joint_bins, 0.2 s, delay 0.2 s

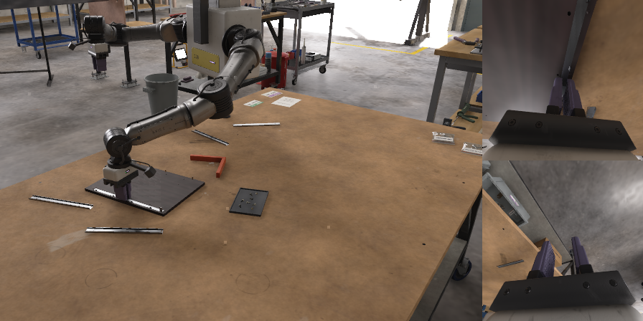R joints 70 59 -58 122 89 -107 60, 429 -289 249, 1 1 -100, 0 -100 -1, 32. L joints 71 39 -85 52 83 -75 129, 646 399 25, 0 0 -100, 90 43 0, 7. Torso joints 287. Base. Camera 1074 1548 705, -55 -72 -43, -80 60 2

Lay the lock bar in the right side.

128 128 128 128 128 128 128 86 128 128 128 128 128 129 127 59 128 128 128 128
